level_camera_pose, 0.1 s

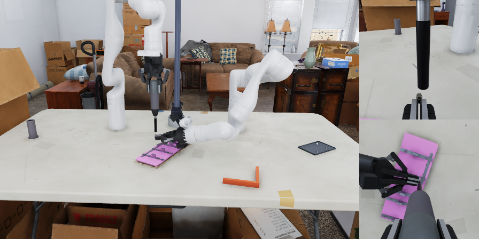R -105 280 1213, 1 100 1, -98 0 21, 38. L -85 502 1198, -86 26 45, 46 0 89, 2. Camera 585, 0 33 94, 100 0 0
R474570553501600501402500521038 L479626549414526545546500589002

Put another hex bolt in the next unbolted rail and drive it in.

R474571552500600501402500520028 L479625549414526545546500589000
